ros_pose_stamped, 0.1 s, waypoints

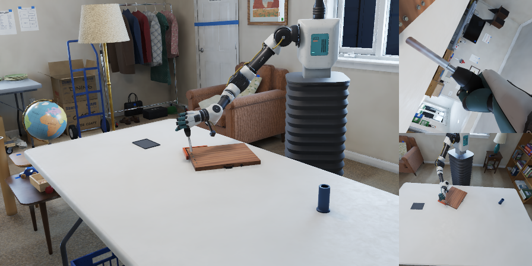R 405 -712 169, 4 -98 -18, 99 2 11, 0, tips 35 65 101, 20 38 68, 6 37 68, -10 34 62, -23 34 57. Base. Camera 2206 -254 692, -94 -17 -29, -17 98 -4
pose: {position: {x: 0.4049, y: -0.7120, z: 0.1689}, orientation: {x: 0.562, y: 0.522, z: -0.418, w: 0.487}}
gripper: {position: 0.0000}
thumb: {thumb_x: 0.0347, thumb_y: 0.0655, thumb_z: 0.1015}
index: {index_x: 0.0201, index_y: 0.0379, index_z: 0.0680}
middle: {middle_x: 0.0058, middle_y: 0.0369, middle_z: 0.0676}
ring: {ring_x: -0.0096, ring_y: 0.0338, ring_z: 0.0615}
little: {little_x: -0.0227, little_y: 0.0343, little_z: 0.0567}
base: {forward: 0.0000, left: 0.0000, turn_left: 0.000}

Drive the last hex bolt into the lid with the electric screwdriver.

pose: {position: {x: 0.3655, y: -0.7187, z: 0.1789}, orientation: {x: 0.534, y: 0.513, z: -0.449, w: 0.500}}
thumb: {thumb_x: 0.0326, thumb_y: 0.0693, thumb_z: 0.0996}
index: {index_x: 0.0210, index_y: 0.0459, index_z: 0.0560}
middle: {middle_x: 0.0061, middle_y: 0.0448, middle_z: 0.0565}
ring: {ring_x: -0.0103, ring_y: 0.0420, ring_z: 0.0498}
little: {little_x: -0.0228, little_y: 0.0423, little_z: 0.0517}
base: {forward: 0.0000, left: 0.0001, turn_left: 0.000}
